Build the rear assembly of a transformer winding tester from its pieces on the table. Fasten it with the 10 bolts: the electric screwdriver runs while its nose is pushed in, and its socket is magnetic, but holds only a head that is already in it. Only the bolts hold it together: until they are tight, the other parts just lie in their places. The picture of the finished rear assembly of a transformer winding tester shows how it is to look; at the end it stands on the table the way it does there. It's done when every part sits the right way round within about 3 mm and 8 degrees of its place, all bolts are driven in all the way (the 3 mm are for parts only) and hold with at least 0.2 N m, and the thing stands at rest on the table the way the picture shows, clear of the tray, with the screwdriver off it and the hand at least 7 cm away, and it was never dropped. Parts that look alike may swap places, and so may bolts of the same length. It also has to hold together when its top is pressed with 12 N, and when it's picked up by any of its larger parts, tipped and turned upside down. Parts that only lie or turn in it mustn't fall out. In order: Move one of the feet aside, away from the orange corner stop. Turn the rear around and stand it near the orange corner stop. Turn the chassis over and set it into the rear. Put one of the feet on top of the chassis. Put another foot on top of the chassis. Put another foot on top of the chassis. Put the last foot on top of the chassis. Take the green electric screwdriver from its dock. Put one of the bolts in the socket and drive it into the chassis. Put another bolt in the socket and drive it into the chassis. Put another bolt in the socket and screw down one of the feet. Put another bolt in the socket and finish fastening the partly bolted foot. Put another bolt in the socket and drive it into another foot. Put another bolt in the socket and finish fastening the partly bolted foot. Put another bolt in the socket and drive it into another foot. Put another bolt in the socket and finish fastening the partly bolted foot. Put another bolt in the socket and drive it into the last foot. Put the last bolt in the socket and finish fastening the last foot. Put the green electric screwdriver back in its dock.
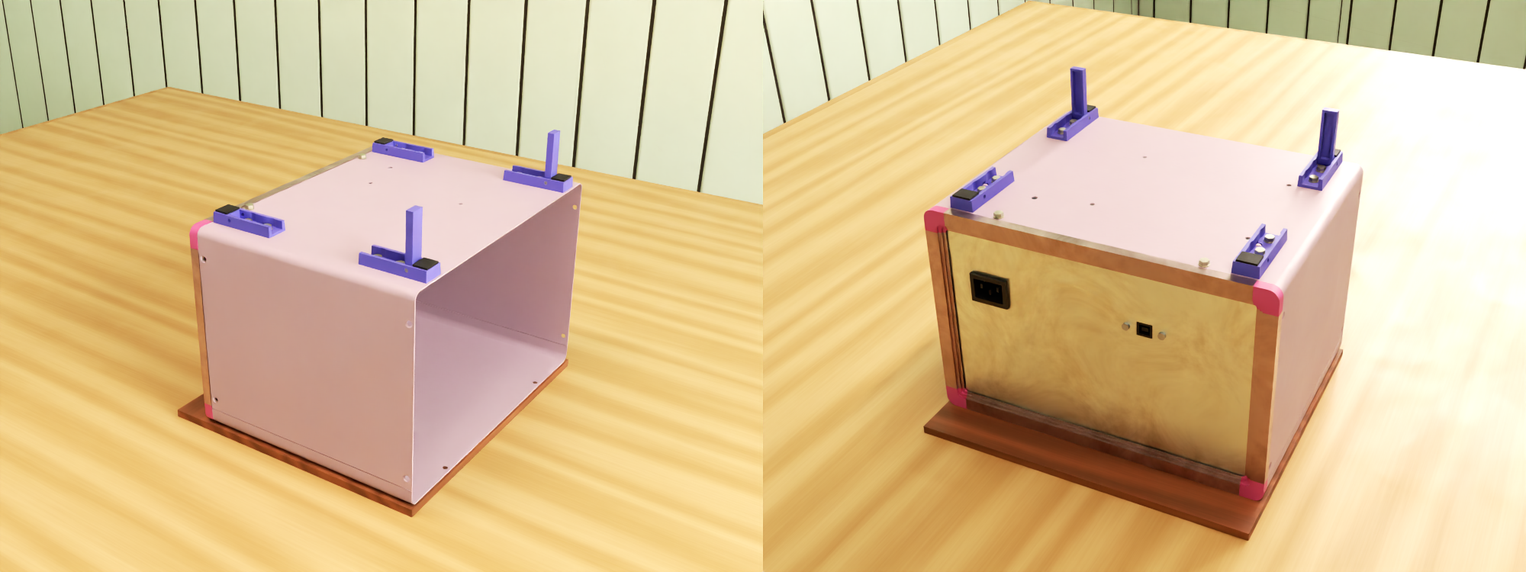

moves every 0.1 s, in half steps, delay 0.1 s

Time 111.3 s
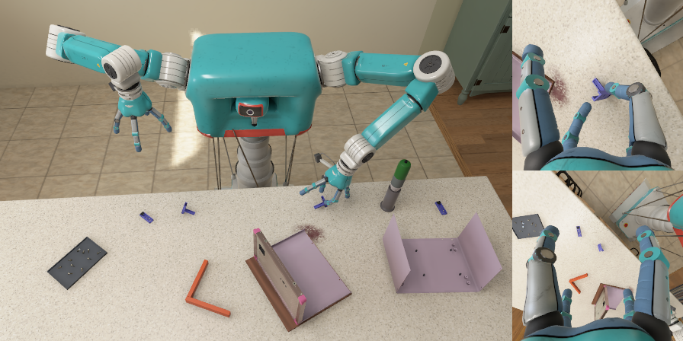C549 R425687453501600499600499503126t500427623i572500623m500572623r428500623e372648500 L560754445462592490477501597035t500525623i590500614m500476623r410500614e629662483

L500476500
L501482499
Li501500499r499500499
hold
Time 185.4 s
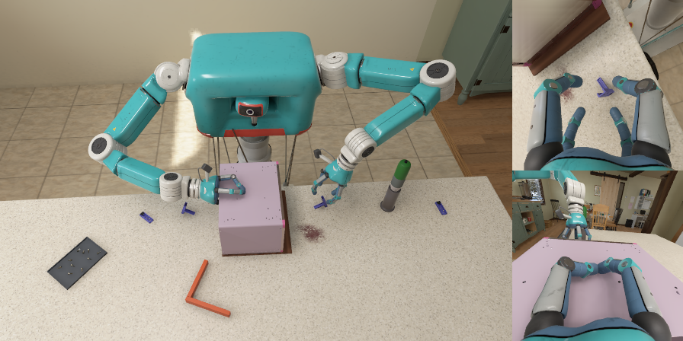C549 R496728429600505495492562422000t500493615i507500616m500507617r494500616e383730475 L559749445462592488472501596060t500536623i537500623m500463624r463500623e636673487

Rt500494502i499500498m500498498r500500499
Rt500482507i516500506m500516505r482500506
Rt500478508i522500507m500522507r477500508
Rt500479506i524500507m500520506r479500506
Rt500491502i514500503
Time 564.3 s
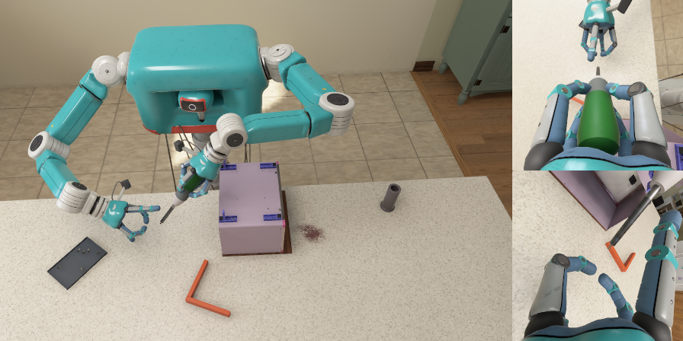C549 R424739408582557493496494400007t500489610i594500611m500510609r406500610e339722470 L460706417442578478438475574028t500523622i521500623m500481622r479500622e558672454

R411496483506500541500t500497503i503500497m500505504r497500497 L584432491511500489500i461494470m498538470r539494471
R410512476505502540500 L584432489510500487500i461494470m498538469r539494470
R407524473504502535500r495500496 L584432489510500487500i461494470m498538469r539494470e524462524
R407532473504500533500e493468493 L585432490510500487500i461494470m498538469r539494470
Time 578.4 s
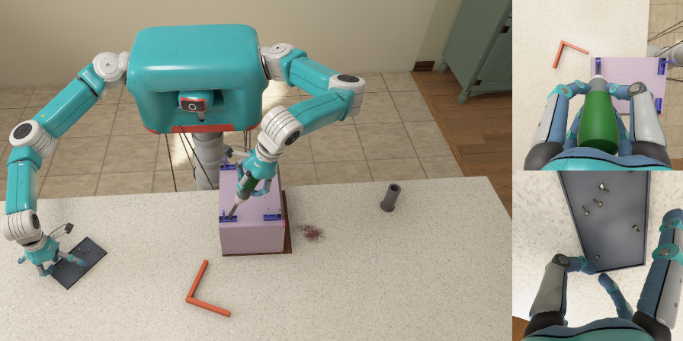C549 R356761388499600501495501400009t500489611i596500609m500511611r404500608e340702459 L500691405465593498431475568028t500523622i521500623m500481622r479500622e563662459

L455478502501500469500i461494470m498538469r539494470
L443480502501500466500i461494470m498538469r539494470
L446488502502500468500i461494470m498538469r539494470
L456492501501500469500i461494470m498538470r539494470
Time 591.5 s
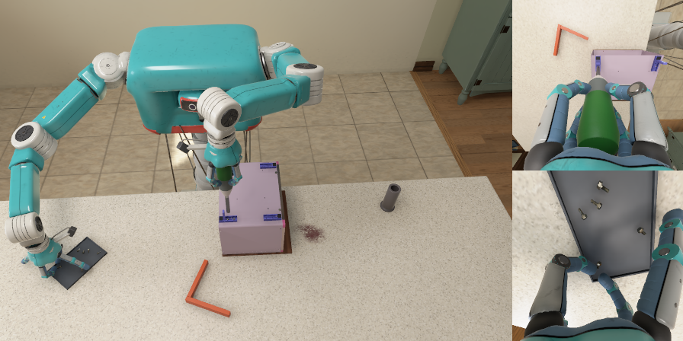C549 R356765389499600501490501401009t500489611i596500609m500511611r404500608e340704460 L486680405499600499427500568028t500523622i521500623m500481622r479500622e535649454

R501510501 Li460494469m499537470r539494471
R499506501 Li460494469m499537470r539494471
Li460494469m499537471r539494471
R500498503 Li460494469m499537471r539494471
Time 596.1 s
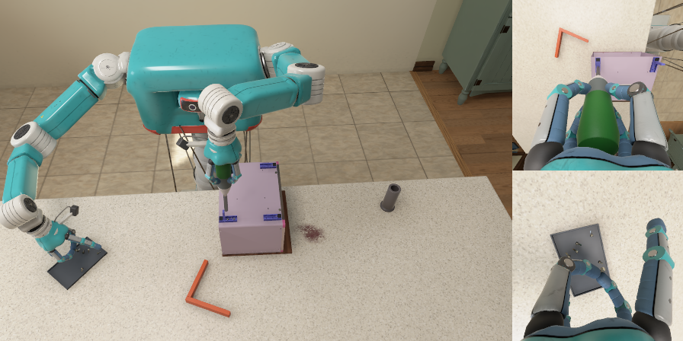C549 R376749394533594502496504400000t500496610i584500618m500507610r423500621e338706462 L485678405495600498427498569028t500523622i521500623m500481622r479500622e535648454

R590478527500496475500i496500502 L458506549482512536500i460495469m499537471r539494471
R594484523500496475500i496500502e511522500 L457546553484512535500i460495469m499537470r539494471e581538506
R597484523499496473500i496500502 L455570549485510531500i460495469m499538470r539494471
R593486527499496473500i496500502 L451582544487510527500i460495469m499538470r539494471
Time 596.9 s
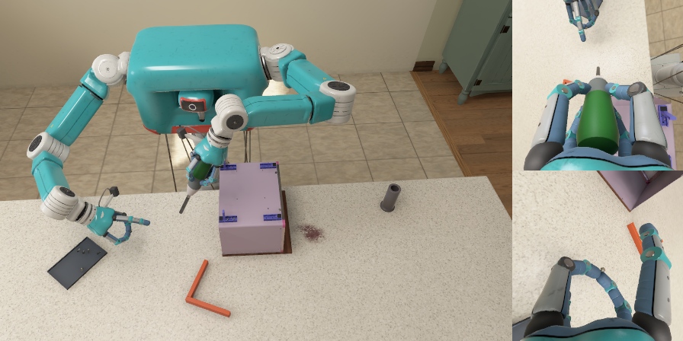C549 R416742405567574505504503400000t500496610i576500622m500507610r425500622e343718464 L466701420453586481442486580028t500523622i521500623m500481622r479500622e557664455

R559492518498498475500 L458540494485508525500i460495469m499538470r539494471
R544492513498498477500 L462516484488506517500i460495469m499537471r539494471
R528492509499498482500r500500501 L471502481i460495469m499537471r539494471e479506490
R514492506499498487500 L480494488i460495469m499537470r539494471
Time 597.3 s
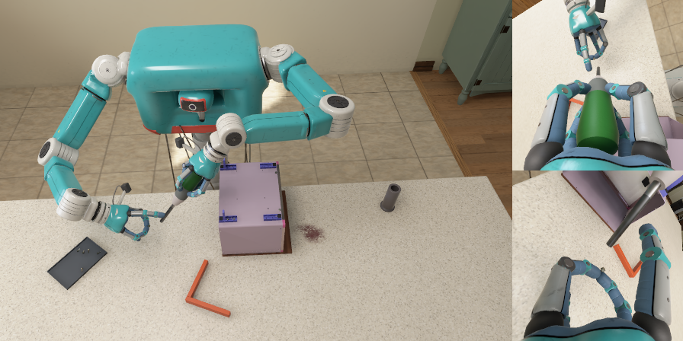C549 R427741408579561506506501400000t500496610i576500622m500507610r424500621e348725465 L457709418440577476448486584028t500523622i521500623m500481622r479500622e557675453

Li460495469m499538470r539494471
Rr501500500 Li460495469m499538470r539494471
Li460495469m499537470r539494471
Li460495469m499537471r539494471
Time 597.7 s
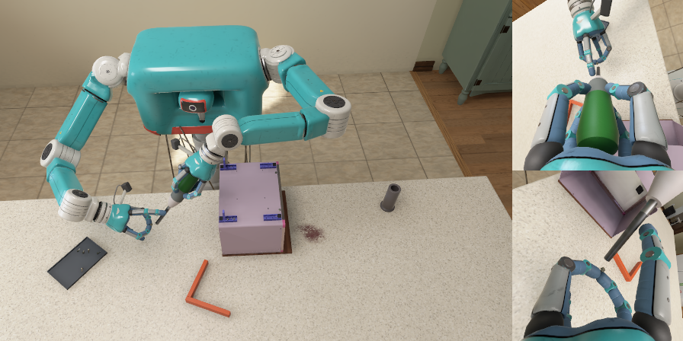C549 R429740408581558506507501400000t500496610i576500622m500507610r425500622e349727465 L455709417440577476448486584028t500523622i521500623m500481622r479500622e555674452

Li460495469m499537470r539494471
Rt500504497 Li460495469m499538470r539494471
Li460495469m499538470r539494471
Li460495469m499537470r539494471
Li460495469m499537471r539494471
Li460495468m499537470r539494471
Li460495469m499538470r539494471
Li460495469m499538470r539494471
Li460495469m499537470r539494471
Li460495468m499537470r539494471
Li460495468m499537470r539494471
Li460495469m499538470r539494471
Li460495469m499538470r539494471
Li460495468m499537470r539494471
Li460495468m499537470r539494471
Li460495468m499537470r539494471
Li460495469m499538470r539494471
Li460495469m499538470r539494471
Li460495468m499537470r539494471
Li460495468m499537470r539494471
Li460495468m499537470r539494471
Li460495469m499538470r539494471
Li460495469m499538470r539494471
Li460495468m499537470r539494471
Li460495468m499537470r539494471
Li460495468m499537470r539494471
Li460495469m499538470r539494471
Li460495469m499538470r539494471
Li460495468m499537470r539494471
Li460495468m499537470r539494471
R504498501499502501500 Li460495468m499537470r539494471
R508502500496506499500 Li460495469m499538470r539494471
R513504502494508497500 Li460495469m499538470r539494471
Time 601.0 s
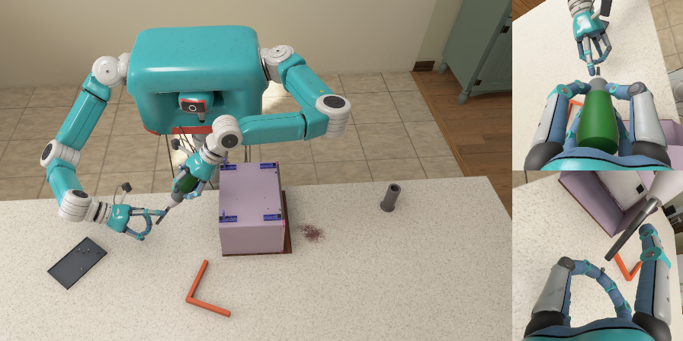C549 R429741408581558505506501400000t500496610i576500622m500507610r425500622e349727465 L455709417441577476448486584028t500523622i521500623m500481622r479500622e555674452

R513504502493510498500 Li460495468m499537470r539494471
R513500502493508498500 Li460495468m499537470r539494471
R510496502 Li460495468m499537470r539494471
R506490503 Li460495469m499538470r539494471
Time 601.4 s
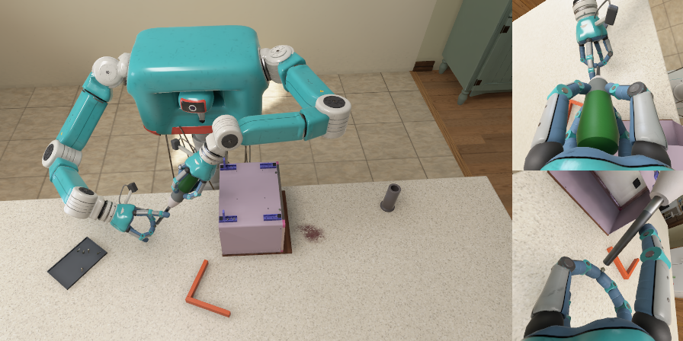C549 R432742408582557498500496400000t500496610i576500622m500507610r425500622e348730467 L455709417441577476448486584028t500523622i521500623m500481622r479500622e555674452

R506492503 Li460495469m499538470r539494471
R503494503 Li460495468m499537470r539494471
R501496504 Li460495468m499537470r539494471
R500496506 Li460495468m499537470r539494471
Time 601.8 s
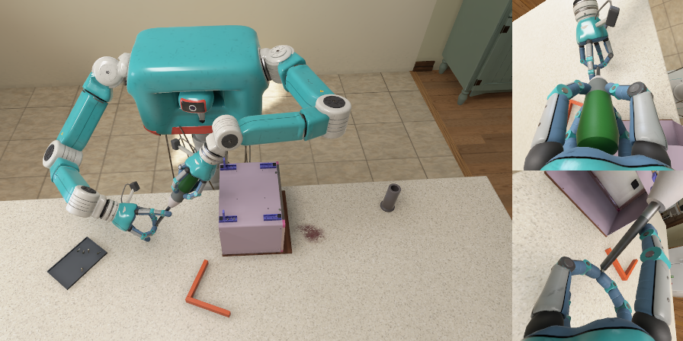C549 R433741408582557497500496400000t500496610i576500622m500507610r425500622e349730467 L455709417441577476448486584028t500523622i521500623m500481622r479500622e555674452

R498496507 Li460495469m499538470r539494471
R498494507 Li460495469m499538470r539494471
R500494506 Li460495468m499537470r539494471
R503494506 Li460495468m499537470r539494471
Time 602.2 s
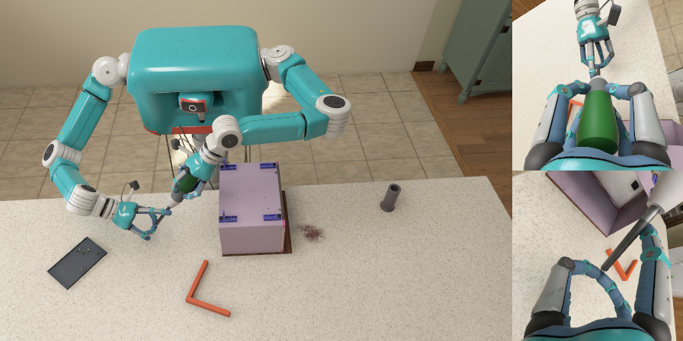C549 R432741409582557497500496400000t500496610i576500622m500507610r425500622e348730468 L455709417441577476448486584028t500523622i521500623m500481622r479500622e555674452

R503494506 Li460495468m499538470r539494471
Li460495469m499538470r539494472
R503492503 Li460495469m499538470r538494472
R503492500m500491493 Li460495468m499537470r539494471
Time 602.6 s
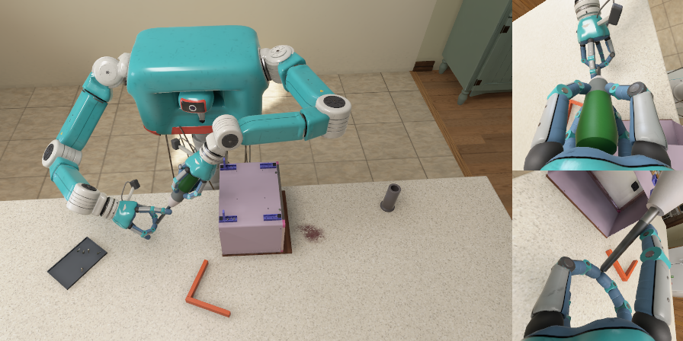C549 R433740409582557497500496400000t500496610i576500622m500507610r425500622e348730468 L455709417440577476448486584028t500523622i521500623m500481622r479500622e555674452

R504490499 Li460495468m499537470r539494471
R504492499496506499500 Li460495468m499537470r539494471
R504494501486516494500 Li460495469m499537471r538494472
R501498504489514494500 Li460495469m499537472r538494472
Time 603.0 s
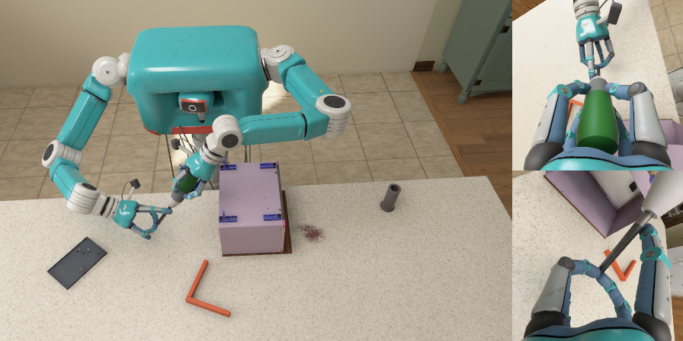C549 R433739408582557495498495400000t500495610i576500622m500507610r425500622e348730467 L455709417441577476448486584028t500523622i521500623m500481622r479500622e555674452

R500496503504496501500 Li460495468m499537471r539494471
R500496500517478506500 Li460495468m499537471r539494471
R503496500521472507500 Li460495468m499537471r539494471
R501494501518476507500 Li460495469m499537471r538494472
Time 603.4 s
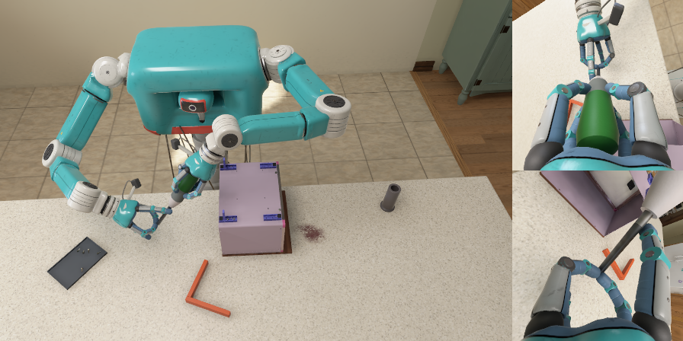C549 R433739409582557497500496400000t500495610i576500622m500507610r425500622e349730467 L455709417441577476448486584028t500523622i521500623m500481622r479500622e555674452

R499494501 Li460495468m499537471r538494472
R499498501501496501500m500492494 Li460495468m499537471r539494471
Rt500505496m500491493 Li460495468m499537471r539494471
Rm500491494 Li460495469m499537471r539494472
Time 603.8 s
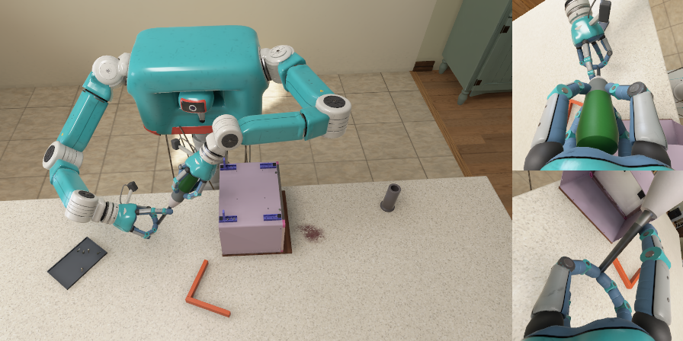C549 R433739409580559511510504401000t500495611i576500622m500506610r425500622e352726462 L455709417441577476448486584028t500523622i521500623m500481622r479500622e555674452

Li460495469m499537471r538494472
R500498503 Li460495469m499537471r539494472
L500494503500500503500i460495468m499537470r539494471
Li460495468m499537470r539494471
R499498501 Li460495468m499537471r538494472
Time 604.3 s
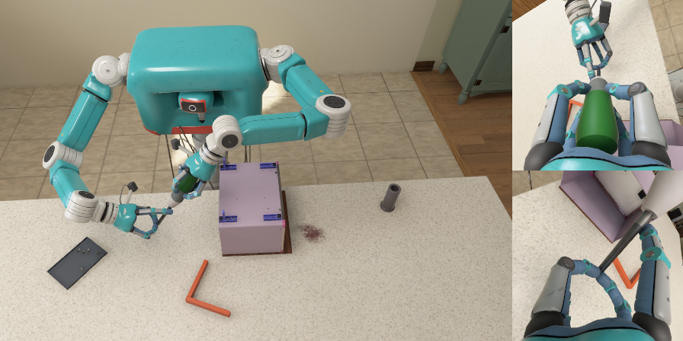C549 R433740409580559511511504401000t500495611i576500622m500506610r425500622e352726462 L455709417440576476448485584028t500523622i521500623m500481622r479500622e555674452

R499500501 Li460495468m499537471r538494472
Rm500492494 Li460495469m499537471r539494472
Li460495468m499537470r539494471
Rt500506495 Li460495468m499537470r539494471
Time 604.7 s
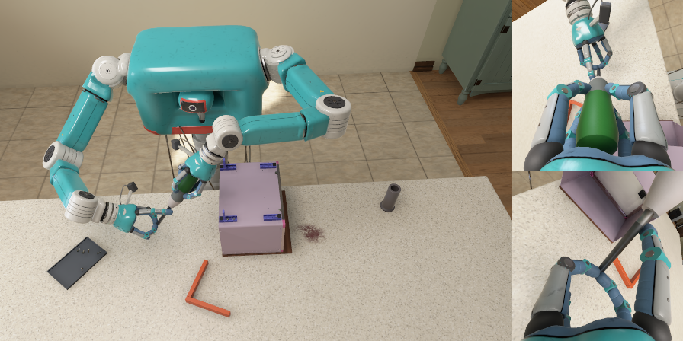C549 R433740409580559511510504401000t500495611i576500622m500506610r425500622e352726462 L455709417440576476448485584028t500523622i521500623m500481622r479500622e555674452

Li460495469m499537471r539494472
Li460495468m499537471r538494472
Li460495469m499537471r539494472
R500496503 Li460495468m499537470r539494471
Li460495468m499537470r539494471
R501494504 Lt500477488i460495468m499537471r538494472
Rm500493495 Li460495468m499537471r538494472
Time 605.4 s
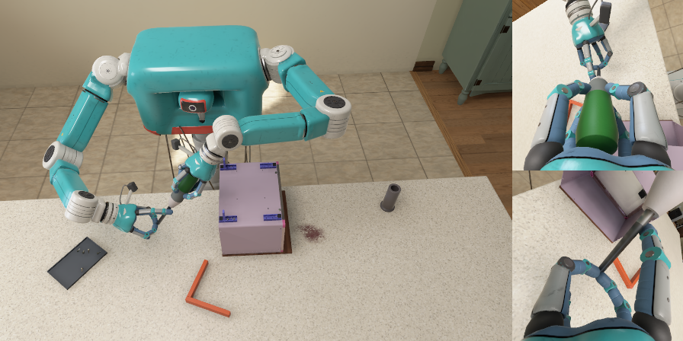C549 R433740409580559511510504401000t500495611i576500622m500506610r425500622e352726462 L455709417440576476448485584028t500523622i521500623m500481622r479500622e555674452

R500498503t500503498m500496498 Li460495468m499537471r538494472
R501498501t500499500m500500501 Li460495468m499537470r539494471
Rt500498500m500502500 Li460495468m499538470r539494471
Rt500497500m500503500 Li460495468m499537470r538494471
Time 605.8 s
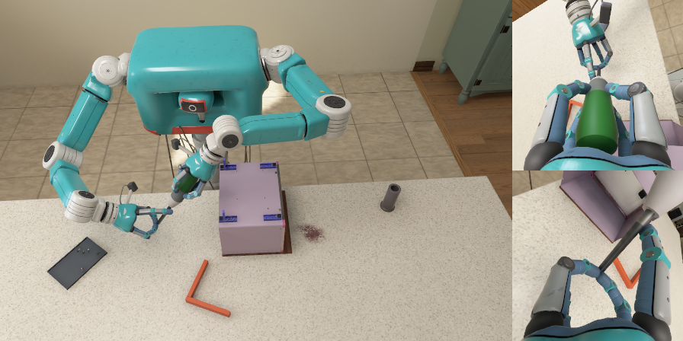C549 R433740409580559511510504401000t500494611i576500622m500506611r425500622e352726462 L455709417440576476448485584028t500523622i521500623m500481622r479500622e555674452

Rt500496500m500504499 Li460495468m499537470r538494472
Rt500494500i507500496m500506500r493500497 Li460495468m499537470r538494472
Ri512500493m500506500r486500492 Li460495468m499538470r539494471
Ri514500491m500504501r486500492 Li460495468m499538470r539494471
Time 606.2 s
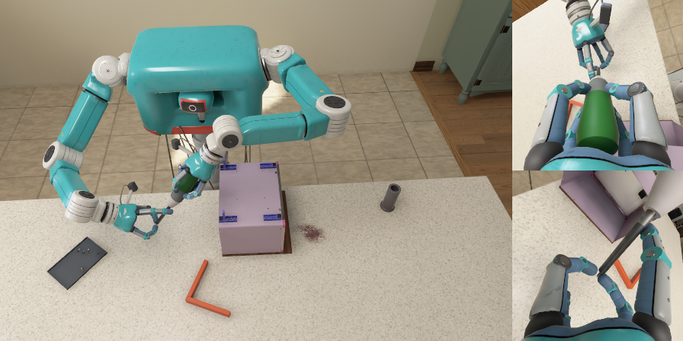C549 R433740409580559511510504401008t500489611i578500621m500511610r422500621e352726462 L455709417440576476448485584028t500523622i521500623m500481622r479500622e555674452

R499498501i511500493m500501501r487500492 Li460495468m499537470r539494471
R496500501i509500494r491500494 Li460495468m499537470r539494471
R492502500r493500495 Li460495468m499537470r539494471
R487504498i505500496 Li460495469m499538470r539494472
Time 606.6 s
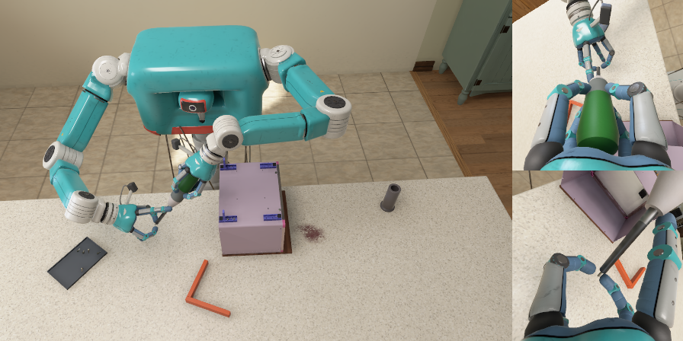C549 R433740409580559511510504401013t500487611i592500612m500513611r407500611e352727462 L455709417440576476448485584028t500523622i521500623m500481622r479500622e555674452

R484506498i503500497 Li460495468m499537470r539494471
R483508497 Li460495468m499537470r539494471
R489506497r499500499 Li460495468m499537470r539494471
Ri503500497 Li460495468m499537470r539494471
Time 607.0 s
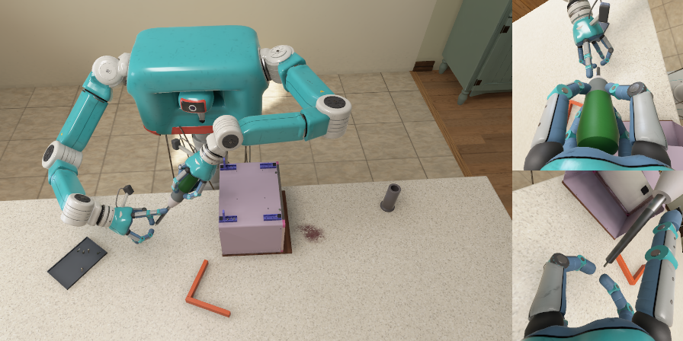C549 R430742408580559511510504401012t500487611i594500611m500513611r404500609e351727463 L455709417440576476448485584028t500523622i521500623m500481622r479500622e555675452

Ri503500497 Li460495468m499537470r539494471
R500496503 Li460495468m499537470r539494471
Li460495468m499537470r539494471
Li460495468m499537470r539494471
Li460495468m499537470r539494471
Li460495468m499537470r539494471
Li460495468m499537470r539494471
Li460495468m499537470r539494471
Li460495468m499537470r539494471
Li460495468m499537470r539494471
Li460495468m499537470r539494471
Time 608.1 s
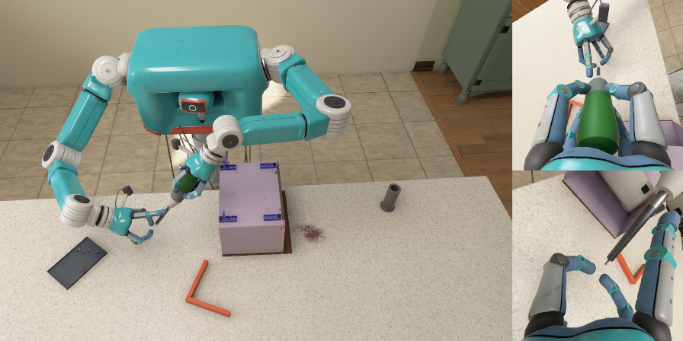C549 R429743408580559511510504401012t500487611i593500611m500513611r404500608e351727463 L455709417440576476448485584028t500523622i521500623m500481622r479500622e555675452

Li460495468m499537470r539494471
Li460495468m499537470r539494471
Li460495468m499537470r539494471
Li460495468m499537470r539494471
Li460495468m499537470r539494471
Li460495468m499537470r539494471
Li460495468m499537470r539494471
Li460495468m499537470r539494471
Li460495468m499537470r539494471
Li460495468m499537470r539494471
Li460495468m499537470r539494471
Li460495468m499537470r539494471
Li460495468m499537470r539494471
Ri503500497 Li460495468m499537470r539494471
R487488501501500501500t500501500m500498499 L514486506501500499500i460495468m499537470r539494471
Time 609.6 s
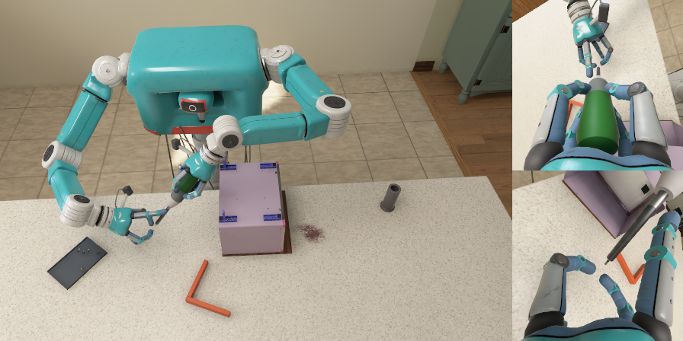C549 R429743408580559511510504401012t500487611i593500611m500513611r404500608e351727463 L455709417440576476448485584028t500523622i521500623m500481622r479500622e555675452

R470476501503502503500t500504498i501500499m500493496r503500503 L537474512504498496500i460495468m499537470r539494471
R455470499508508511500t500507495i499500501m500489492r505500504 L559460521509496494500i460495468m499538470r539494471
R449474499518518524500t500508495i496500503m500488492r505500504 L572450531511496492500i460495468m499537470r539494471
R443484496524526533500t500498502i503500497m500504503r498500498 L579442538513496490500i460495468m499537470r538494471
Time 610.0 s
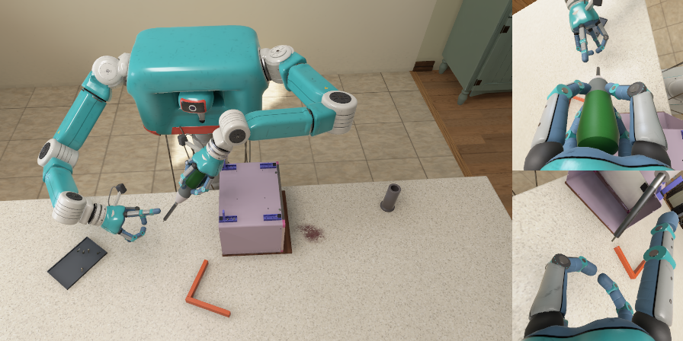C549 R424739407578562511508507401004t500491609i592500612m500508608r406500610e348724463 L462705419442579478446484583028t500523622i521500623m500481622r479500622e560672455

R436496495525528534500m500507506 L579438544513496490500i460495468m499537470r539494471
R428508495525530534500i506500495 L577438548511496492500i460495468m499538470r539495471
R424518496523532536500 L576440549511496492500i460495468m499538470r539495471
R422526497519534534500 L577442551513494490500i460495468m499537470r539495471
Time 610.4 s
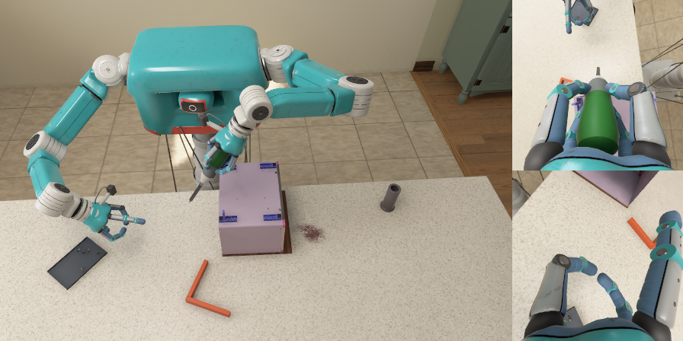C549 R410739406563578509483524404007t500489611i594500610m500510610r404500609e341715463 L479693428448584484442480579028t500523622i521500623m500481622r479500622e571665463

R421534502516536534500 L578444552513494490500i460495468m499537470r539495471
R421540504515536536500 L577446554513494487500i460495468m499537470r539495471e539468552
R424540502514536534500 L574452556514494486500i460495468m499538470r539495471
R425540500511538534500 L557478550517492486500i460495468m499538470r539495471
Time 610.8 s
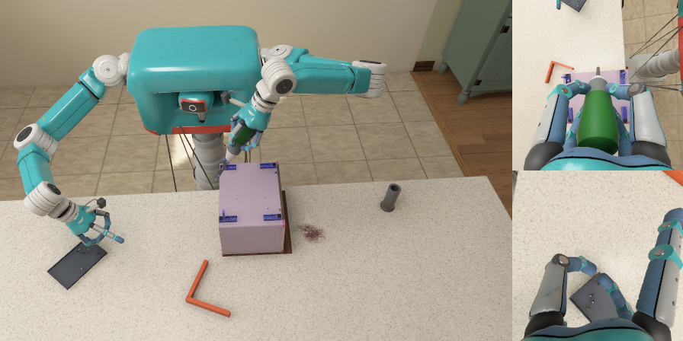C549 R394746405545589506456528415009t500489611i597500608m500511611r404500608e336711466 L494683437454588489438478575028t500523622i521500623m500481622r479500622e581658474

R426538502508540534500 L529512539517492486500i460495468m499538470r539495471
R435532502507538533500 L505530523513494487500i460495468m499538470r539495471
R442528503504538530500 L490530510i460495468m499537470r539495471
R455518502501534527500 L491518503i460495468m499537470r539495471
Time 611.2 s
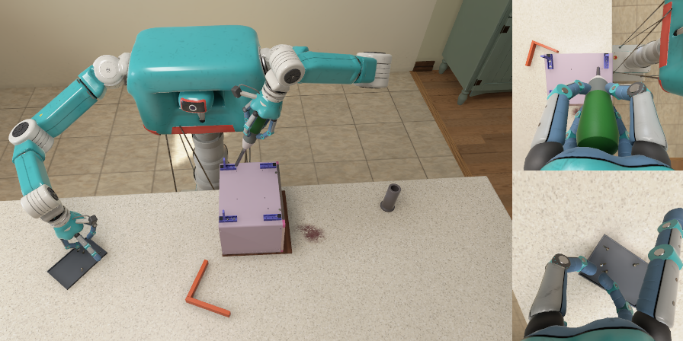C549 R376756405520598504425518436009t500489611i596500608m500511611r404500608e332709468 L503683447465593497432476569028t500523622i521500623m500482622r479500622e583657478

R469512502500528523500 Li460495468m499538470r539495471
R480504500498522518500 Li460495468m499538469r539495471
R487502501500518514500 L499494501i460495468m499538470r539495471
R493500501500510508500 Li460495468m499537470r539495471
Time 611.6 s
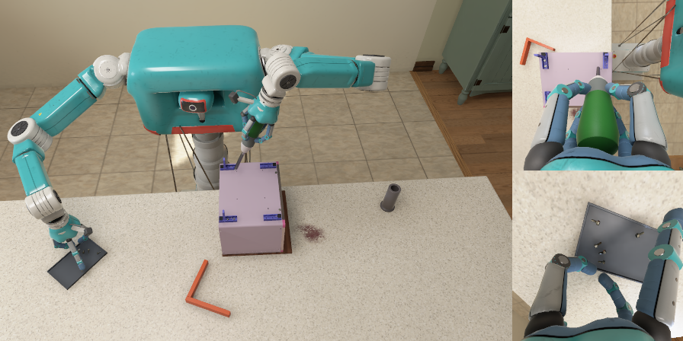C549 R368760405504600501411504455009t500489611i596500608m500511611r404500608e332708469 L502686447465594498431476568028t500523622i521500623m500482622r479500622e583658477

Li460495468m499537470r539495471
R499496501499500501500 Li460495468m499538470r539495471
Li460495468m499538470r539495471
Li460495468m499538470r539495471
